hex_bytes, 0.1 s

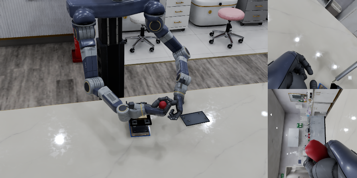R 195 863 1182, 69 -49 53, 71 34 -62, 0, tips 35 63 103, 20 36 71, 6 36 68, -9 32 63, -22 31 60. L 193 1049 1269, -82 40 -42, -57 -44 69, 5, tips 18 -32 106, 18 -62 108, 6 -43 74, -10 -40 66, -21 -39 60. Base. Camera 1149, 1 57 82, 100 -2 0

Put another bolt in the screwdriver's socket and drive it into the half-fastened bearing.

7FE6F5825917735790FFF8008008008008008008008008008008008008008008008277F67E77C775692AF2A800800800800800800800800800800800800800800800800800800
